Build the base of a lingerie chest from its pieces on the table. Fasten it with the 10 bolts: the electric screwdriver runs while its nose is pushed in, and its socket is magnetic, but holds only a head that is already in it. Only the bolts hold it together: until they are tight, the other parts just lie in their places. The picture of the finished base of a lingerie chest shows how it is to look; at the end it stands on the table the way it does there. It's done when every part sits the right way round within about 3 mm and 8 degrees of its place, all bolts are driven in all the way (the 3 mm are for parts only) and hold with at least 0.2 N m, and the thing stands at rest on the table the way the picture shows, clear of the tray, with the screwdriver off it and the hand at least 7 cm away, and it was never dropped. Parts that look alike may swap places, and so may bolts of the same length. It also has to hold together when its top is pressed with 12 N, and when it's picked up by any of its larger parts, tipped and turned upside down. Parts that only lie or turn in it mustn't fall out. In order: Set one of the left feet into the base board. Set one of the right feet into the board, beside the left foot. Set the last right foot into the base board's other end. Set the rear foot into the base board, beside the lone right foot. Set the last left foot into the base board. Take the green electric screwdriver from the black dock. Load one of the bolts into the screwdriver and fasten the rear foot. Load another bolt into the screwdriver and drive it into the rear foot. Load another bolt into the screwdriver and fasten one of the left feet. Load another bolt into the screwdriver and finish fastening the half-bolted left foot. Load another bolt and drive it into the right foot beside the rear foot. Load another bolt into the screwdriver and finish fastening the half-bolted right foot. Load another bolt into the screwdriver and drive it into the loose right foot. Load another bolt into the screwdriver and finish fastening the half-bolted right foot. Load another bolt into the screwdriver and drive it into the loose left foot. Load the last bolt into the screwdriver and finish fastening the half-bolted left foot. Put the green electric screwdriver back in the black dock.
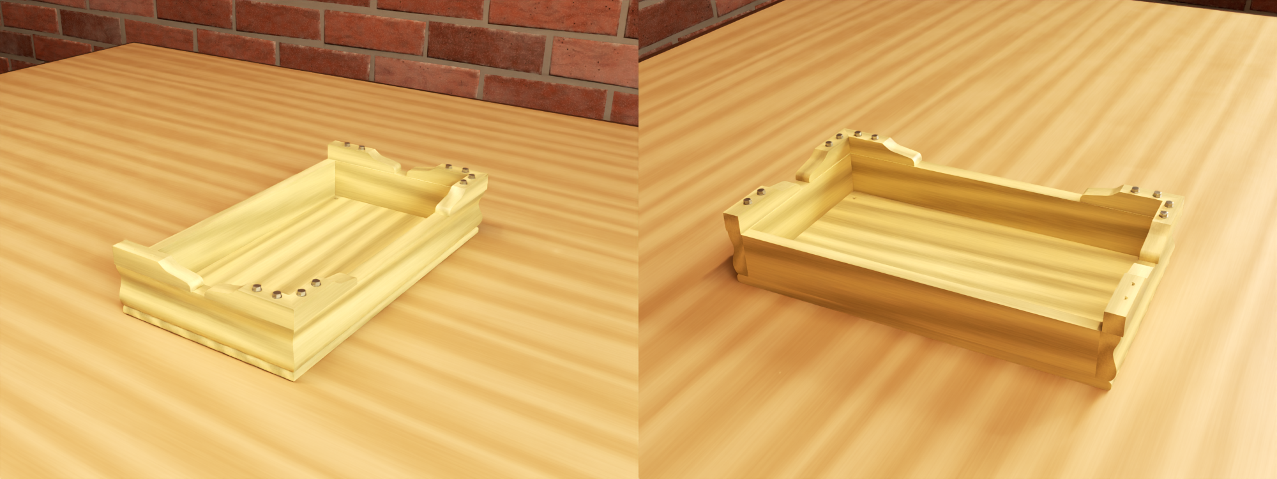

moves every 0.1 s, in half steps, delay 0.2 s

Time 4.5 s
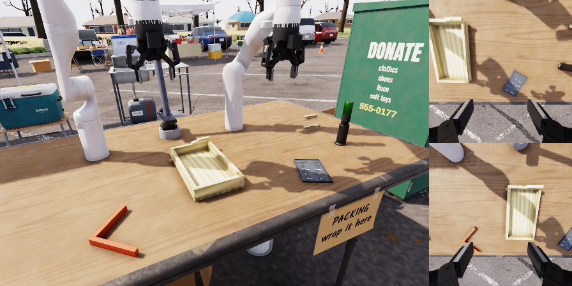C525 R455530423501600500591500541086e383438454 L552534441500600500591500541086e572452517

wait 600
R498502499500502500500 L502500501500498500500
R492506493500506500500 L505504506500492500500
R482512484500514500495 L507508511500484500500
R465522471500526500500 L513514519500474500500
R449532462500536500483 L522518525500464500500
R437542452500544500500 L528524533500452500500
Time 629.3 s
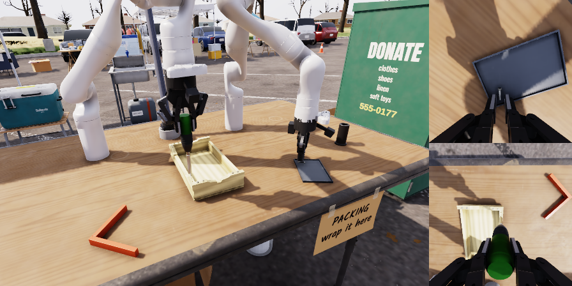C525 R477557398499600504409501459033e441465463 L575606440502600500456501410008e516474456

hold
hold
hold
hold
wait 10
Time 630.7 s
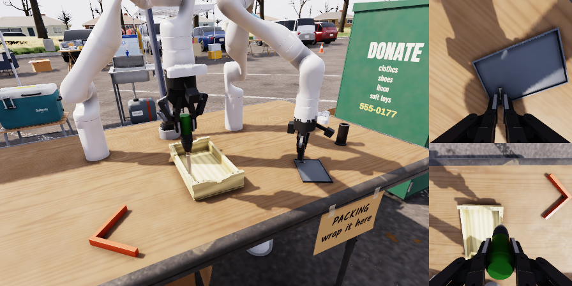C525 R477557398499600504409501459033e441465463 L575606440502600500455501411008e516474456

hold
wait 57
R500500500 L500502500
R500504500 L500506500
R500510500 L500510500501498502500
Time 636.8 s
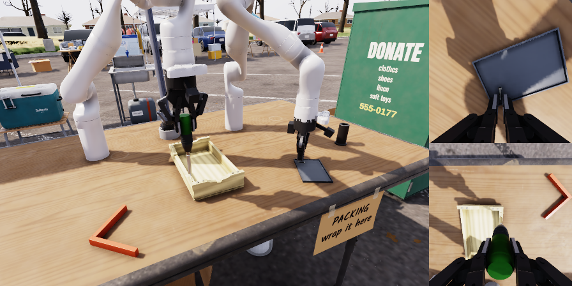C525 R477557398499600504409501459033e441465463 L575606440502600500455501411008e516474456

R500514500 L500512500
R500516500 L501512498
R499514502 L501510498500498500500
R498512501 L501508498
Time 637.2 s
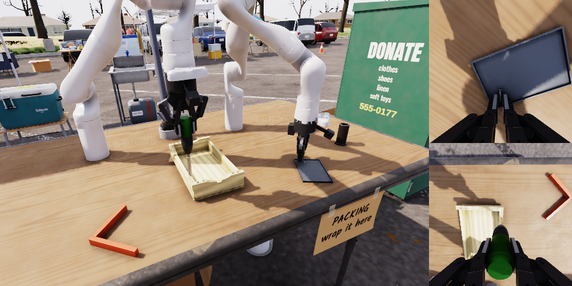C525 R477558398499600504409501459033e442465463 L575607440501600501456501410008e517476455

R497514503 L500506500
R497516503499500502500 L500504500
hold
hold
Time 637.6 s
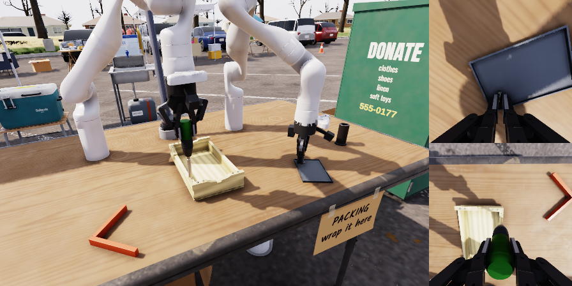C525 R477561398499600504409501459033e442465463 L575609440501600501457501410008e517477454

R498512501 L500504500500500500493
hold
hold
R498512501
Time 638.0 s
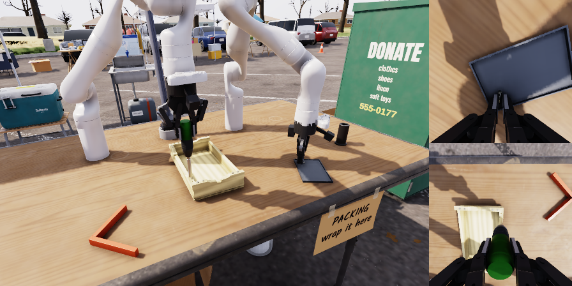C525 R477561398499600504409501459033e442465464 L575609440501600501457501410008e517477454

hold
hold
hold
hold
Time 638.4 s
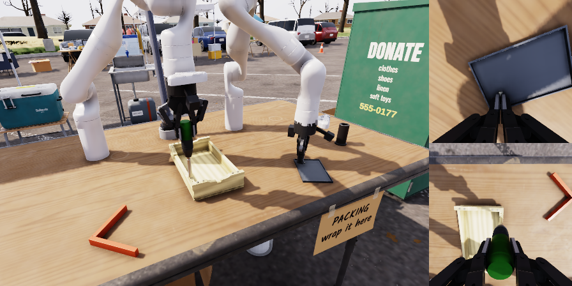C525 R477561398499600504409501459033e442465464 L575609440501600500457501410002e517477454

hold
R498512501
hold
hold
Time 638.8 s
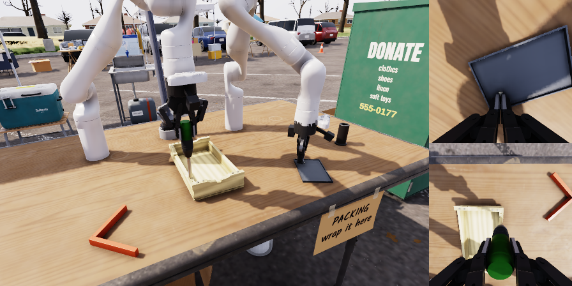C525 R477561398499600504409501459033e442465464 L575609440501600500457501410002e518477454

hold
hold
R498512501
hold
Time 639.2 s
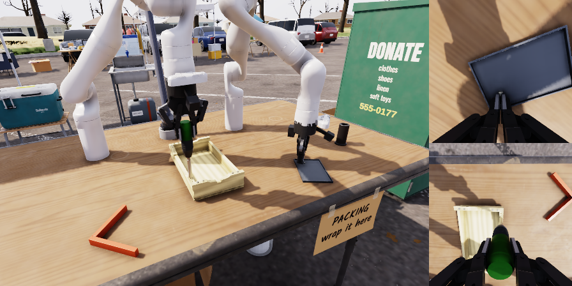C525 R477562398499600504409501459033e442465464 L575609440501600500457501410002e518477454

hold
hold
hold
hold
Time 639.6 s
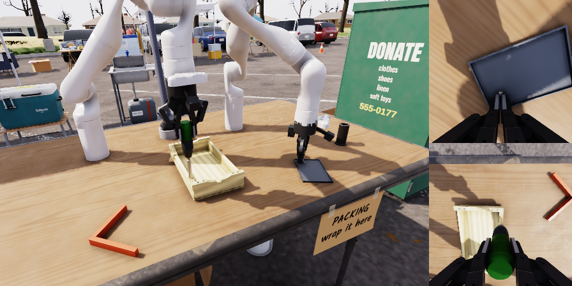C525 R477562398499600504409501459033e442466464 L575609440501600500457501410002e518477454

R498512501
hold
hold
hold
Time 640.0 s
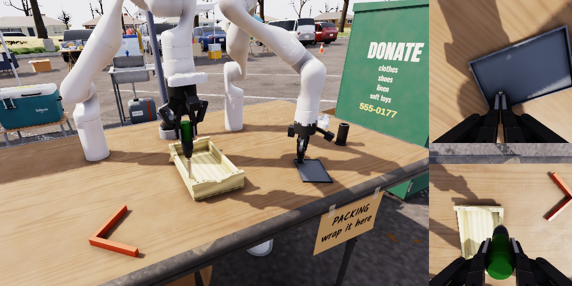C525 R477562398499600504409501459033e442466464 L575609440501600500457501410002e518477454

R498512501
hold
hold
hold
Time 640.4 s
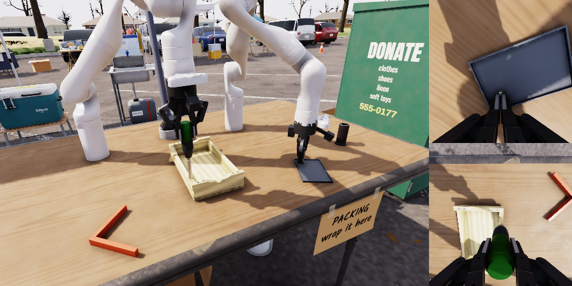C525 R477562398499600504409501459033e442466463 L575609440501600500457501410002e518477454

hold
hold
R498512501
hold
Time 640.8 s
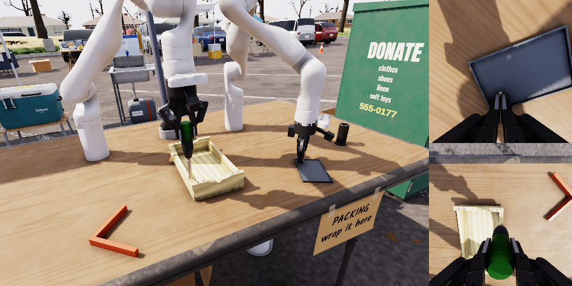C525 R477562398499600504409501459033e442466463 L575609440501600500457501410002e518477454

hold
hold
R497512503
hold
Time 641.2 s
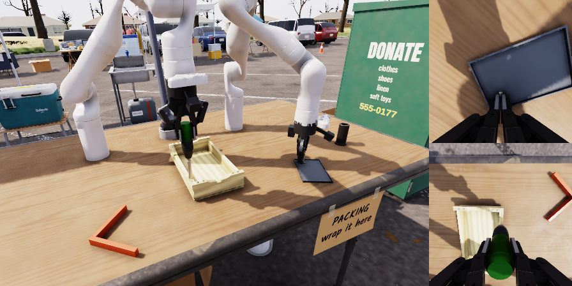C525 R477562398499600504409501459033e442466463 L575609440501600500457501410002e518477454

hold
hold
R498512501
hold
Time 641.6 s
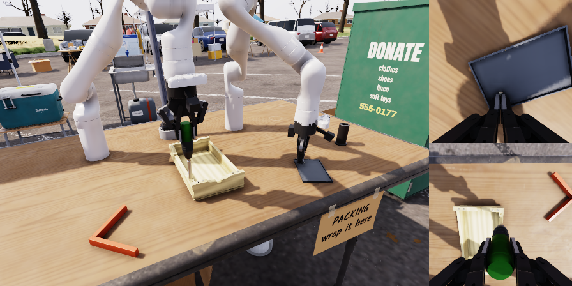C525 R477563398499600503409501459033e442466464 L575609440501600500457501410002e518477454

hold
hold
hold
R497512503
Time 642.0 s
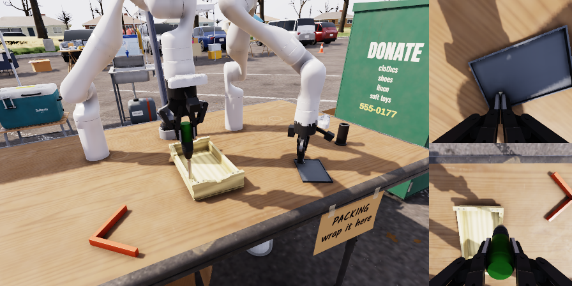C525 R477563398499600504409501459033e442466464 L575609440501600500457501410002e518477454

hold
hold
R496512501e510510501
hold
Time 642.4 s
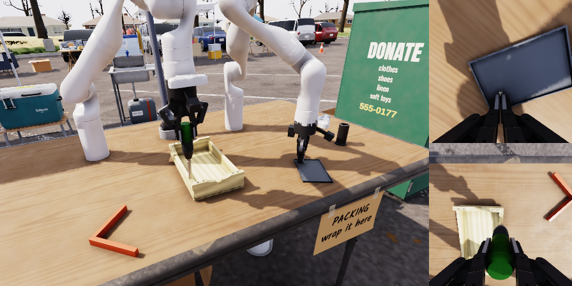C525 R477563398499600503409501458033e442466464 L575609440501600500457501410002e518477454

hold
hold
hold
hold
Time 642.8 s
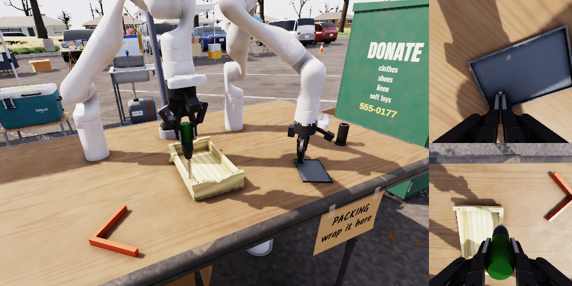C525 R477563398500600504409501459033e443466464 L575609440501600500457501410002e518477454

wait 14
L501502502
L499496502
L499488502
L498474499500502500500e489490509
L500466500499506502500
L496464501498512506500
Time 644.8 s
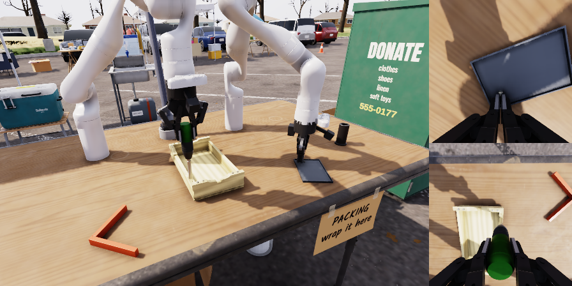C525 R477563398500600504409501459033e443466464 L575607440501600501457501410002e517476455

L493468502498518508500
L489474503495526511500
L488482505494530513500
R498508501 L488484507492532514500
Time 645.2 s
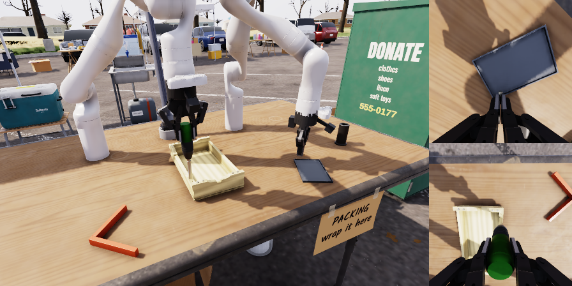C525 R477563398500600504409501459033e443466464 L573600440497600499447498415002e518471459

R498506501 L484486506489534516500
R496504499502500499500 L486486506489534516500e541482523
R491502495504500495500 L486486506489534516500
R486500492505500489500 L486486506488534513500
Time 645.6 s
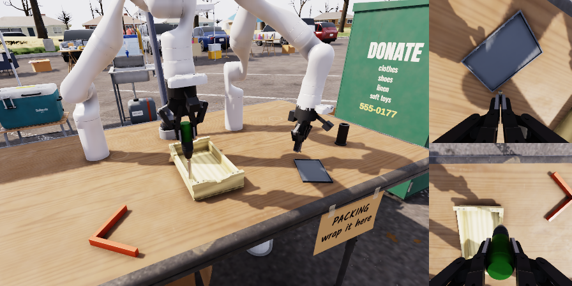C525 R477562398500600504409501459033e443466464 L570597441486599494429486431002e526465465

R480500490506500485500 L486486506486532513500
R474502488508502479500 L484486506486532513500
R471504485511502476500 L488486507484532512500
R469506485511500476500 L486486506484534512500
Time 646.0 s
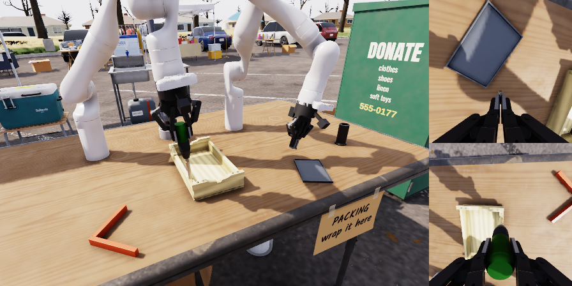C525 R474562397509599508410512459033e439463461 L567594443475596490416474452002e534462469

R470510487509500476500 L486484506482532511500e533494516
R468512488510500474500 L486484504482532511500
R471512485511500476500 L488486507480532511500
R474512488511500478500 L486486506480532511500
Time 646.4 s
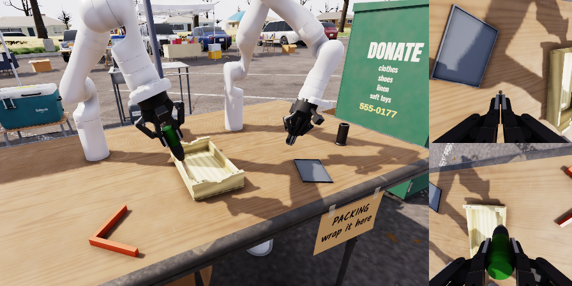C525 R467563394527595516414532461033e430457452 L564590444465593486410462478002e541460474

R478508491508500481500 L486486506480530511500
R479500492506500487500e488502471 L486484506478530510500
R485488494503500490500 L486486506476530510500
R494476500499496496500 L486484506476528510500
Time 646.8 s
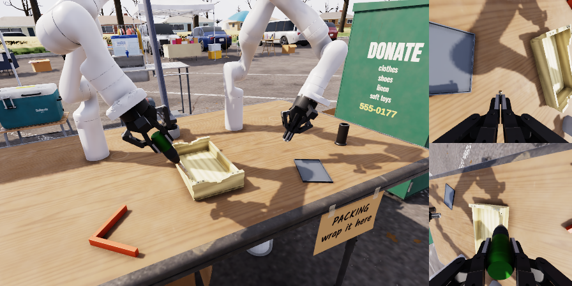C525 R462565391541588524420548464033e424456441 L561587446455587482411455505002e548459478

R510466509495492496500 L486484506477528508500
R533464529492486498500 L486486506475528507500
R553462541488480497500 L486486506474528509500
R570462554486474498500e498484558 L486486506474528509500
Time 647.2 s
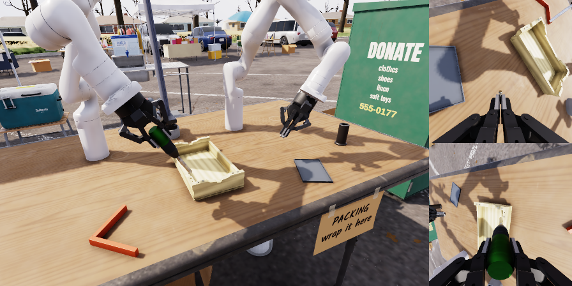C525 R462560392544587524423550460033e422455440 L558584447446581478417454532002e554459482

R578460561482472497500 L488486507473526507500
R583462566483470495500 L486486506471524506500
R586462563485470495500 L486486506471524506500
R584464562485472495500e508500544 L486486506471524506500e525508507
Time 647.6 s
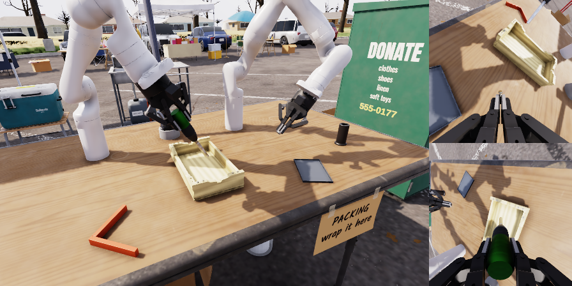C525 R477553404541588523434546441033e420451452 L555581449437573474428459556002e561459485

R584464562485472495500 L486486506471524506500
R582466562485470495500 L486486506469522506500
R582464560485470495500 L486484506469522506500
R582464562485470495500 L488484507467520505500
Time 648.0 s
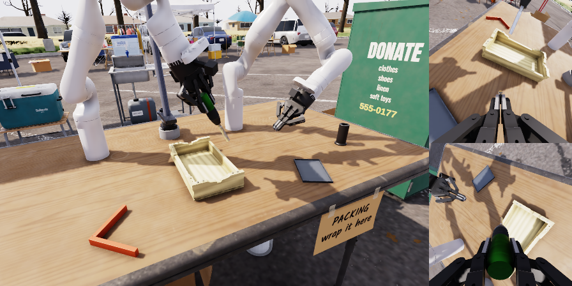C525 R494546417539590521449540423033e421450461 L552578450430565471441471576002e566461488

R584464562487470496500e529516527 L488486507469520506500
R583466564487470496500 L488488507472516504500
R580468561487472496500 L491490503476514503500
R570476552488476497500 L493492502483510501500
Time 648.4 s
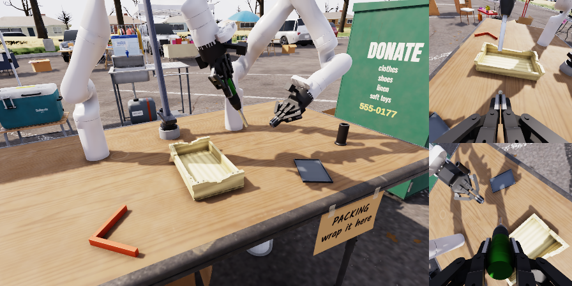C525 R509539429537591520467533412033e425452467 L550575451424557468453487587002e572463491

R558488544490480497500 L496496501489506501500
R543500529495486496500
R530506519497492497500
R516512509
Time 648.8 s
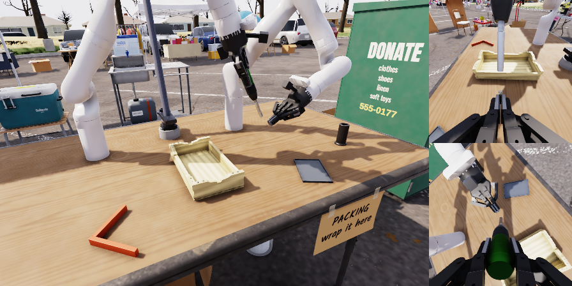C525 R525535442535592518486524404033e432457470 L548574452421551466460499592002e575464493

R509512505
R504508501
hold
hold
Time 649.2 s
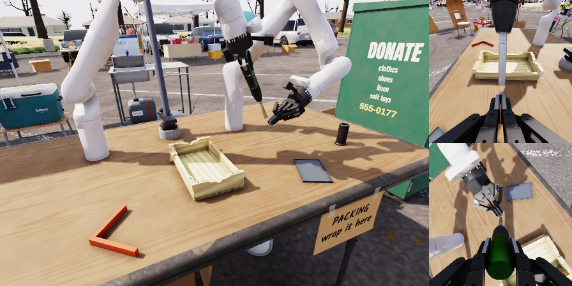C525 R529537444535592518488523404033e435459471 L548574452421551466460499591002e576464493

R500498500
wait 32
R504500501
R510502501
R512504501
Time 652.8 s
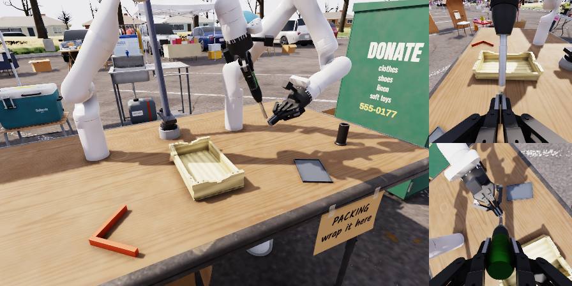C525 R529537444535592518488524404033e435459471 L548574452421551466460499591002e576464493

R506504500 L499498502
R502502501
R500502500
R502502501
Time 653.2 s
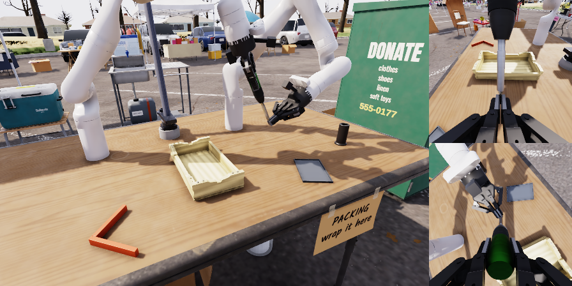C525 R531538444535592518488523404033e436460471 L548574452421551466460499591002e576464493

R502502501
R502502501
R502504501
R502504501504506501500e508506507
R502502501507516504500
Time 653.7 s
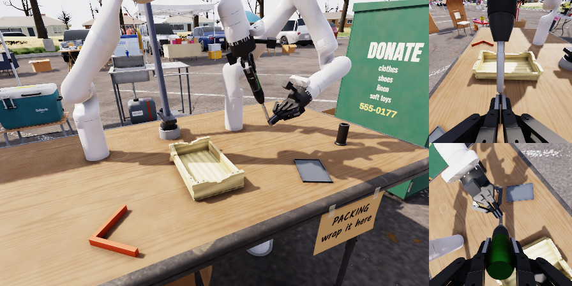C525 R531539444535592518488524404033e436460471 L548574452421551466460499591002e576464494

R501502502509522505500
R501502502509524505500
R500502500512528503500 L501498498
R500502500513530504500
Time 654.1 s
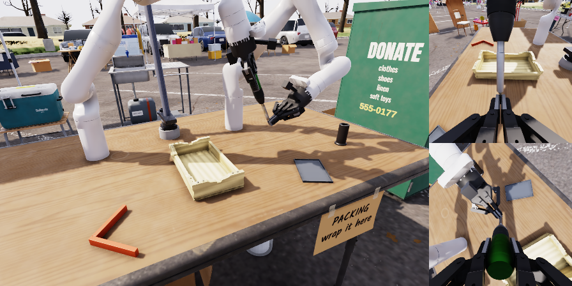C525 R531539444534592519478527406033e438462472 L548574452421552466460499591002e576464493

R502502501513532506500
R501502502515532506500
R501502502515532506500
R500502500515532505500
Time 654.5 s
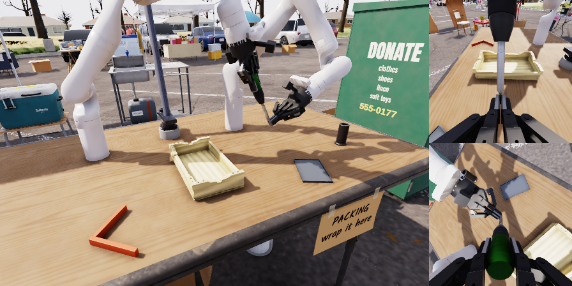C525 R531539444535592519460533415033e438462472 L548574452421551466460499591002e576464493

R502500501513532506500
R502500501513532504500
R502502501513530506500
R500502500513530504500e505504510
